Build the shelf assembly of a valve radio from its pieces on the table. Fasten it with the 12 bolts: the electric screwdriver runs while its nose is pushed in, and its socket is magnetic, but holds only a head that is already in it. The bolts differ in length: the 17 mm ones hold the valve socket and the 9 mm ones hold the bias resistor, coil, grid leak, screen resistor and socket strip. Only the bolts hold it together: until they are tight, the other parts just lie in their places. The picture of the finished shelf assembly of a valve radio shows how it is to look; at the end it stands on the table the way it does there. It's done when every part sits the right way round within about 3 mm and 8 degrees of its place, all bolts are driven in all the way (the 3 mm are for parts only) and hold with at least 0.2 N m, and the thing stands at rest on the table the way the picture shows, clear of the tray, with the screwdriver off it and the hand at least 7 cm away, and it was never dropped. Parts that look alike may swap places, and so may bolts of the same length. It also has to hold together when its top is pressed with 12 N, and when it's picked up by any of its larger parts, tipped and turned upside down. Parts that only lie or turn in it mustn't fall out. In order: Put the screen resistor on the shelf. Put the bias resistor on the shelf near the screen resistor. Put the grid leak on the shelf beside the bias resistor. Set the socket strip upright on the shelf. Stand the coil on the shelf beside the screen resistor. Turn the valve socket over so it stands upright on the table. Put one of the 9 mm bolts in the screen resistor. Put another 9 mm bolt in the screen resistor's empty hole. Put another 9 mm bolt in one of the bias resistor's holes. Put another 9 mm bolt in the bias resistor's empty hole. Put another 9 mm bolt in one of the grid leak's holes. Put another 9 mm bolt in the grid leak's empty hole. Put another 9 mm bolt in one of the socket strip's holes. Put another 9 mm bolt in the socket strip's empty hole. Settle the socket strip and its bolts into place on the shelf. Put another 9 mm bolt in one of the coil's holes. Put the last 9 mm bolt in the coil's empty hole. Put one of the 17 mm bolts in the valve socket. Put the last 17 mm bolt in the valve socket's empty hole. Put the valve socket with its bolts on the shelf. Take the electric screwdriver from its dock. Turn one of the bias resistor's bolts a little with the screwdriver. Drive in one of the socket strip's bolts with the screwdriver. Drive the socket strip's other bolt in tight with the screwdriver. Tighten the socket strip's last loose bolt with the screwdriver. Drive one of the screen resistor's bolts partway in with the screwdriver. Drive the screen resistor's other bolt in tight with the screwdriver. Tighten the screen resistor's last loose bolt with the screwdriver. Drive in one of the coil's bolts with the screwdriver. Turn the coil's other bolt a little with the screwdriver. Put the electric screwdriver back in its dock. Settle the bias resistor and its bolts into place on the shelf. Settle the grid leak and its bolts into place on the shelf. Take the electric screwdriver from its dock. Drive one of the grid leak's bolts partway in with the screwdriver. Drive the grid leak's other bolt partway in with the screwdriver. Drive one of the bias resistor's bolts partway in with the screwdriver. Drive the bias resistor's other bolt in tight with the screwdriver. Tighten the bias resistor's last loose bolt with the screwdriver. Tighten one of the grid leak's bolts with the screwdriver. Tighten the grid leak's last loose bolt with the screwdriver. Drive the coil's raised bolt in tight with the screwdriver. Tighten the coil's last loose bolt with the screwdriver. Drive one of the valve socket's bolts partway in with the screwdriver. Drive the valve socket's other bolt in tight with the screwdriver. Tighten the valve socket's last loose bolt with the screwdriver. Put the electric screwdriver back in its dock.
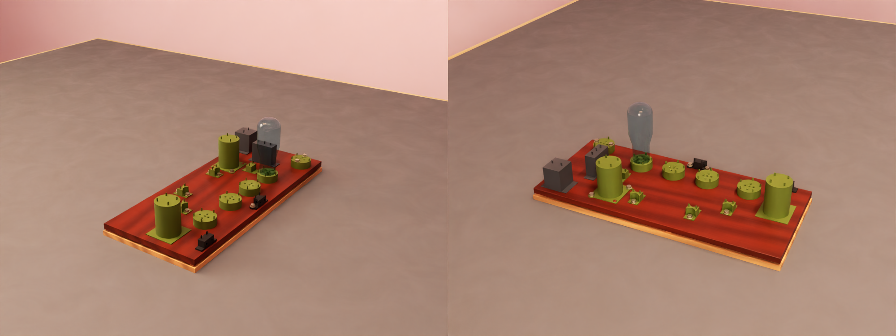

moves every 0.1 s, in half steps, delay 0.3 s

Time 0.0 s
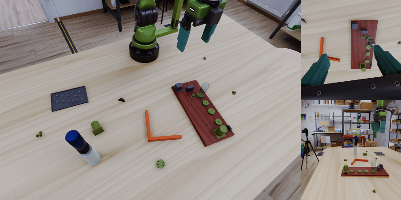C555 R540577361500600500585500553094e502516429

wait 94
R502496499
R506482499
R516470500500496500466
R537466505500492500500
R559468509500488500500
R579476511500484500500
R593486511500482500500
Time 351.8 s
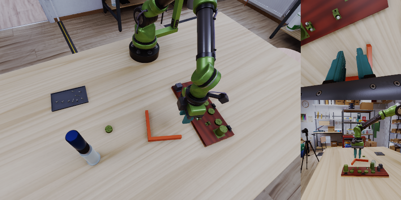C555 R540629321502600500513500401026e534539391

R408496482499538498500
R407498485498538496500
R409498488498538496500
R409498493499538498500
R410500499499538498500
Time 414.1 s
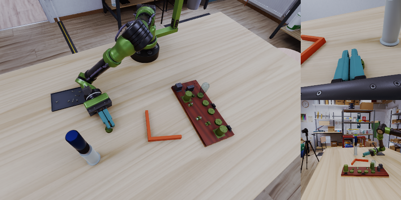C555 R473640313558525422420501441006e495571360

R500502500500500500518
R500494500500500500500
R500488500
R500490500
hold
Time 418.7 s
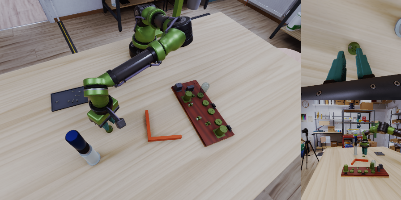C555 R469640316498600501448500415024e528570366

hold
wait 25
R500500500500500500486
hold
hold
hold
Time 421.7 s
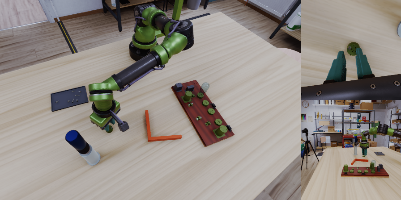C555 R469642316493600504449500414024e530572366

hold
R500502500503500501500
R500506500503502501500
R500508500
R502506499
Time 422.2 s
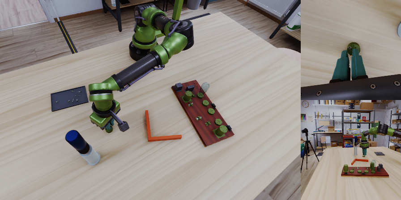C555 R469642316493600504449500414010e530572366

R502506499
R500504500500500500496
hold
hold
R500500500
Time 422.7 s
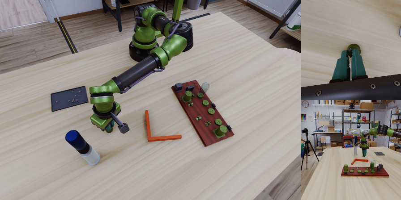C555 R469644316493600505449501414010e530574366

hold
hold
hold
hold
hold
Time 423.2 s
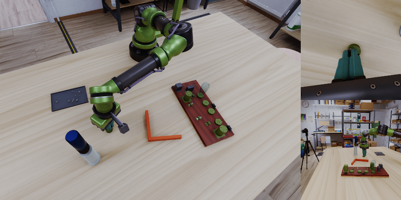C555 R469644316493600505449501414005e530574366

hold
hold
Re467430511
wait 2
R500496500
R500486500
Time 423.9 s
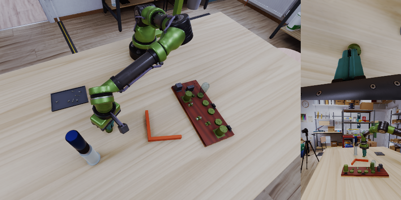C555 R469644316493600505449501414005e527568366

R500480500
R500484500
hold
hold
hold
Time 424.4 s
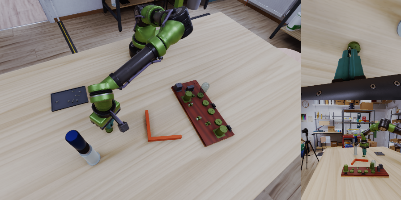C555 R469641316493600505449501414005e525564367

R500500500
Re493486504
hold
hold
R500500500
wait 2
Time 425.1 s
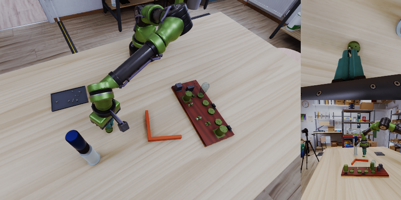C555 R469641316493600505449501414005e524561368

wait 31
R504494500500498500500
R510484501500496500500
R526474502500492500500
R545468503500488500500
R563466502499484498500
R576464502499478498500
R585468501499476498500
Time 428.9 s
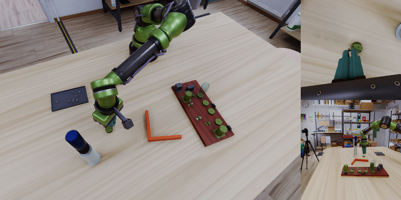C555 R474637316492600505453500412005e526559370

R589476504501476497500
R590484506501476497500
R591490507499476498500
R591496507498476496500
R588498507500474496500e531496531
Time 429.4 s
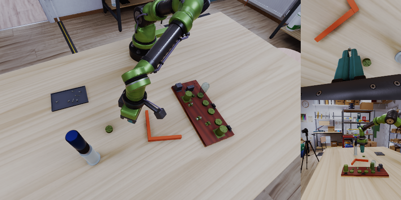C555 R495629317493600502472500404005e536552380

R588498507501474497500
R590498506501476497500
R591502505501476497500
R591506505501476497500
R591508505501474497500
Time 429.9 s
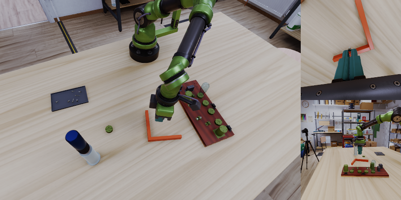C555 R520627319495600500495500400005e545549389

R588508507501474497500
R588510507501476497500
R590514506500476496500
R583520505498478496500
R572524506499482498500
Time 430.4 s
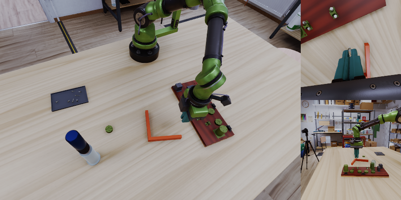C555 R544629320497600500519501402005e550550394

R556526506502486499500
R537524505502490499500
R522520502499494498500
R512516500499496498500
R504510500
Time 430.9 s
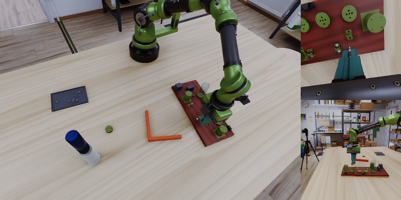C555 R563635321499600501535501407005e555555396

hold
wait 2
R500500500
Re506506503
hold
hold
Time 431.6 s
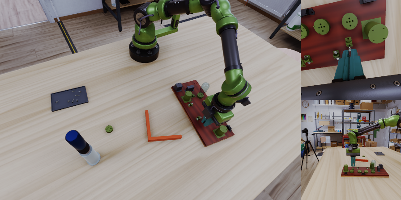C555 R566638322500600500538500407005e556557395

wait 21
R500502500
R500506500
R500510500
R500510500
R500508500
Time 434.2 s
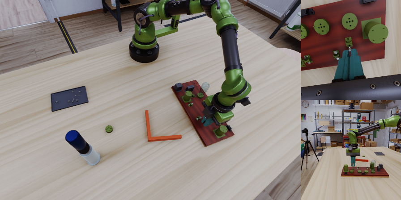C555 R566638322500600500538500407005e557558396

R500506500
R500504500
R500504500
R500504500
hold
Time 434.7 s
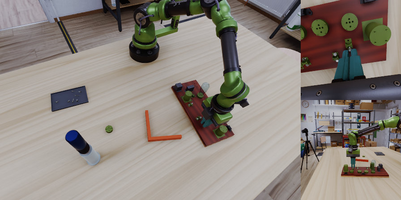C555 R566640322500600500538500407005e557559395

hold
hold
hold
Re482482492
hold
R499500498
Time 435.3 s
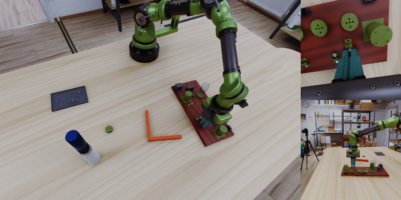C555 R566641322500600500538500407005e557559395

R500504500
R500504500
R500504500
R500504500
hold
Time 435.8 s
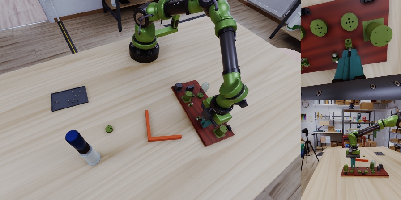C555 R566641322500600500538500407005e555557394

hold
hold
Re494492497
hold
hold
R500498500500500500505
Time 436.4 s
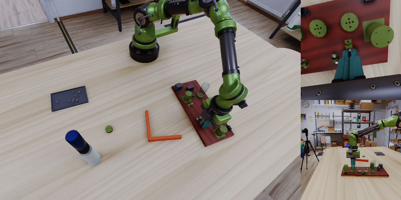C555 R566642322500600500538500407005e555558394

hold
hold
hold
hold
hold
hold
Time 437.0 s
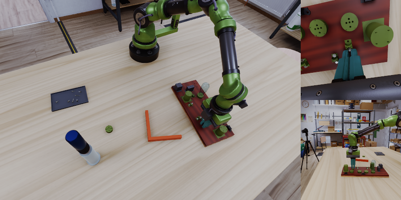C555 R566642322500600500538500407009e554557393

R500498500
R500496500
R500492500
R500488500
R502486499
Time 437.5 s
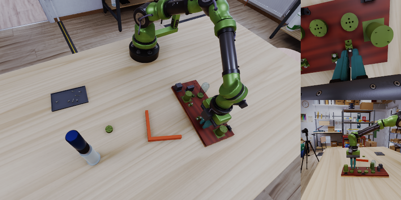C555 R566642322500600500538500407010e554556393

R502486499
R500490500
hold
hold
hold
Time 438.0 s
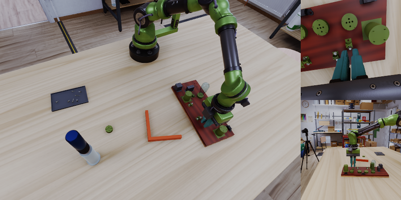C555 R566639321500600500538500407010e554555394

Re477480487
hold
hold
hold
hold
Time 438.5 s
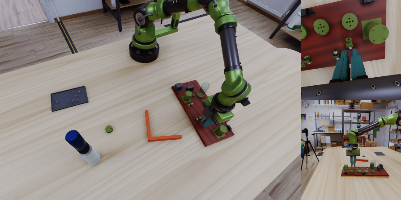C555 R566638322500600500538500407010e552553393

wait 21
R497494499
R492482498500500500516
R476474493500502500500
R458470489501506497500
R438470486501508497500
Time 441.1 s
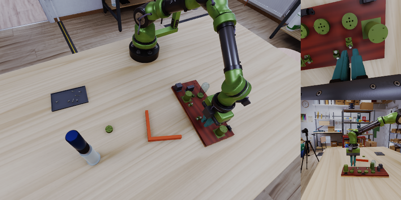C555 R565637321500600500538500407010e550552393

R423472485501510497500
R413478486503510496500
R409482488503510496500
R408486491501510497500
R409490495501512497500
